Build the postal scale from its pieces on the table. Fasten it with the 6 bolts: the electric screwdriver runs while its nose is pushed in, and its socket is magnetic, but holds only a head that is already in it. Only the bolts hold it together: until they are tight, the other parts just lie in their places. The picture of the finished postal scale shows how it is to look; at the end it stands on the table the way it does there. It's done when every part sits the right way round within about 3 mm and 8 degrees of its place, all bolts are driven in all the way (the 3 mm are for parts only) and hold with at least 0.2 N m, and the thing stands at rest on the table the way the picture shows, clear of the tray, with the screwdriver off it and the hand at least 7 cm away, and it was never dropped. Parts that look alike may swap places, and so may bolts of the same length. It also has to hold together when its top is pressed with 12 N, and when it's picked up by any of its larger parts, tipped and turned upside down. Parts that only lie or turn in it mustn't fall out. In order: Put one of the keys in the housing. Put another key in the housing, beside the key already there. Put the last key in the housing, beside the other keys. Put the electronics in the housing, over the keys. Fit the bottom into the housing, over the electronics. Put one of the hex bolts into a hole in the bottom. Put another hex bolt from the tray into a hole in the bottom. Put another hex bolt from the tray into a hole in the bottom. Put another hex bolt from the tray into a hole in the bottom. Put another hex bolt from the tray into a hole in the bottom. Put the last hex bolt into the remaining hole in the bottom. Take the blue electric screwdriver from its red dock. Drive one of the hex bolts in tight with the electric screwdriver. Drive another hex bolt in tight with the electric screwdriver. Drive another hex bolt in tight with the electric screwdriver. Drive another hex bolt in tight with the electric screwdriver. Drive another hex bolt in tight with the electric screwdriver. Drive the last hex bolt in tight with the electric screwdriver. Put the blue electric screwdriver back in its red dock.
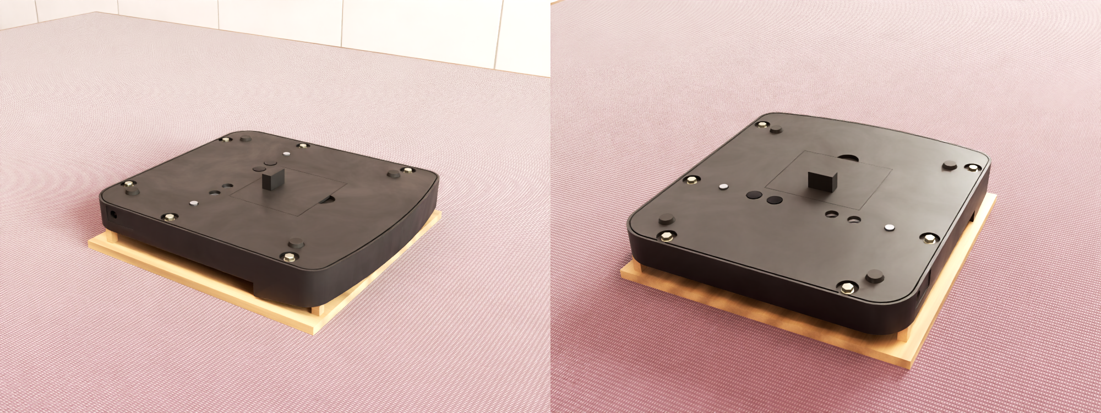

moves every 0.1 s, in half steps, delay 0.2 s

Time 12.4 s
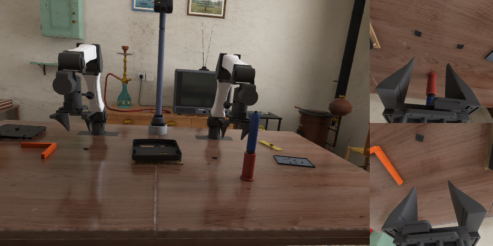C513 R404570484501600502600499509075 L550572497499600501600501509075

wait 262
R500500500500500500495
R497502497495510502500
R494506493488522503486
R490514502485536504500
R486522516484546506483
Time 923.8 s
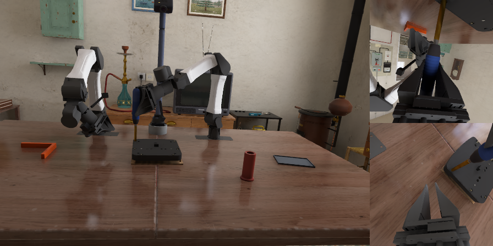C513 R426577520553575541583463459018 L450561514427544447560503420030

hold
hold
hold
hold
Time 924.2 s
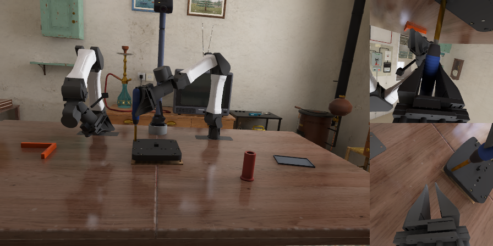C513 R426577520553575541583463459018 L450561514427544447560503420030

hold
hold
hold
hold
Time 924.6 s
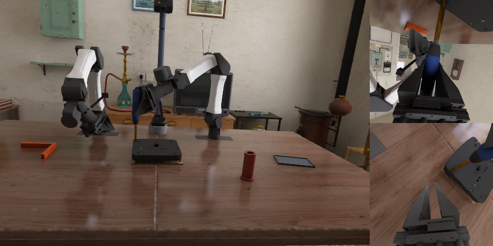C513 R426577520553575541583463459018 L450561514427544447560503420030

hold
hold
hold
hold
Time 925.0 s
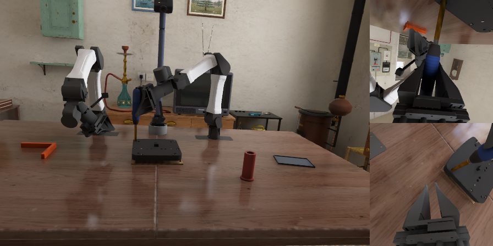C513 R426577520553575541583463459018 L450561513427544447560503420030

hold
hold
L548622539528502462500
L521564518514500482500
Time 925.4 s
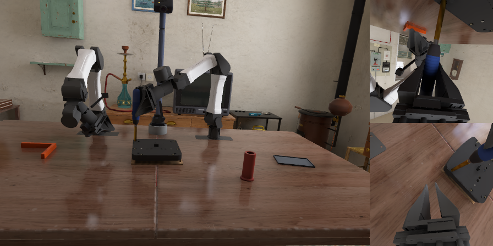C513 R426577520553575541583463459018 L450561513427544447560503420030

L496514500503500499500
L486486492495502507500
L481470489496502514500
L481466487506506522500
L482462486517510531500
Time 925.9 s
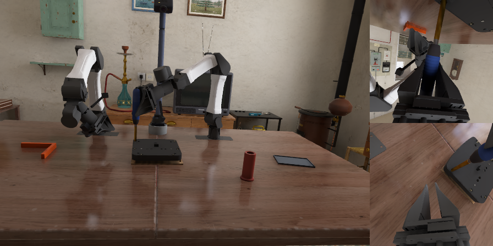C513 R426577520553575541583463459018 L450560513427543447560504420030

L487462479525510537500
L491462476528510541500
L491466476529510539500
L491468476527510538500
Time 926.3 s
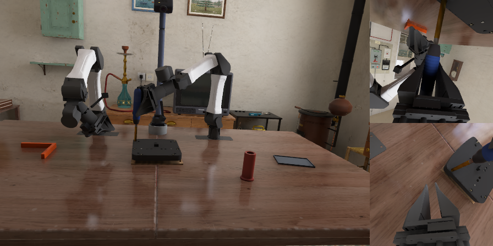C513 R426577520553575541583463459018 L451559511424542450560514421030

L493468477527508538500
L494470473525506537500
L501478468523504532500
L505482465518502528500
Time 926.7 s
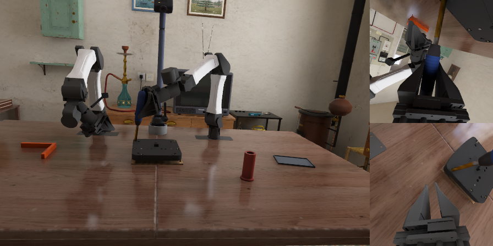C513 R426577520553575541583463459018 L454560507420541457557532424030

L500480471
L496478479
hold
L490474487
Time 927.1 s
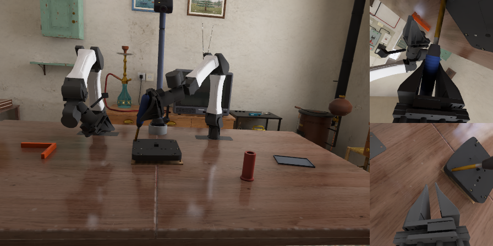C513 R426577520553575541583463459018 L456561503417539461554545429030

hold
hold
hold
hold
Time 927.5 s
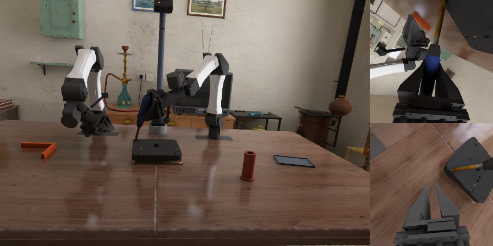C513 R426577520553575541583463459018 L456561503416538461554546429030

hold
hold
hold
hold
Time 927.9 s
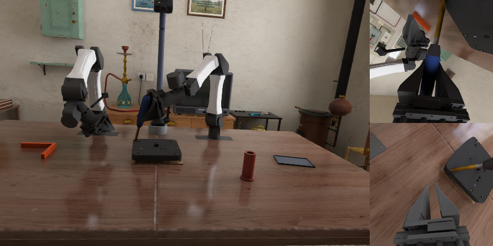C513 R426577520553575541583463459018 L456561503416538461554546429030

hold
hold
hold
hold
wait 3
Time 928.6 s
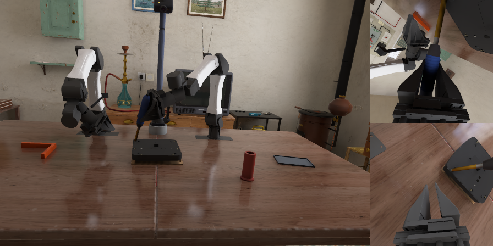C513 R426577520553575541583463459018 L456561503416538461554546429030

hold
hold
hold
hold
hold
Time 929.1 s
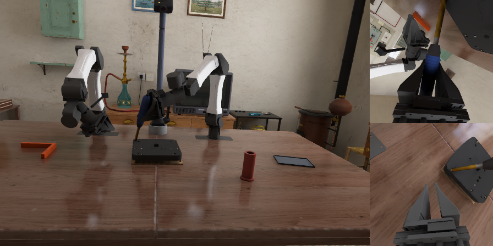C513 R426577520553575541583463459018 L456561503416538461554546429030

hold
hold
hold
hold
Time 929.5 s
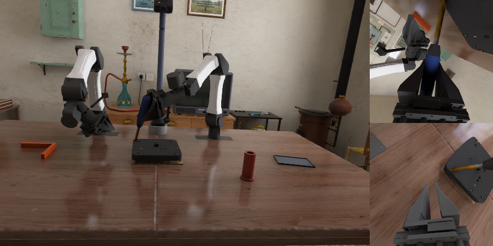C513 R426577520553575541583463459018 L456561503416538461554546429030

hold
hold
hold
hold
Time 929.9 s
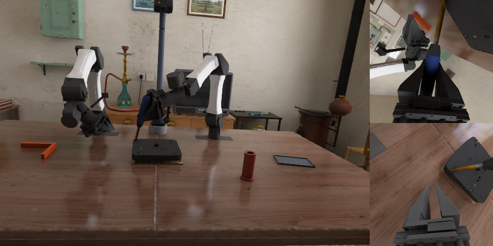C513 R426577520553575541583463459018 L456561503416538461554546429030

hold
hold
hold
hold
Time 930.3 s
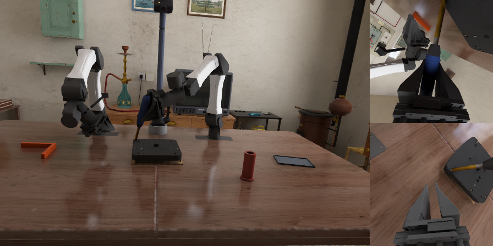C513 R426577520553575541583463459018 L456561503416538461554546429030

hold
hold
hold
hold
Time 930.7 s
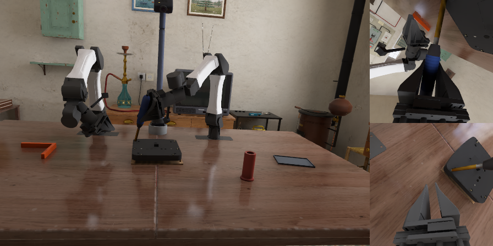C513 R426577520553575541583463459018 L456561503416538461554546429030

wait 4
L490460487491500511500
L492434483484500512500
L495418481480498511500
L501412478479496508500
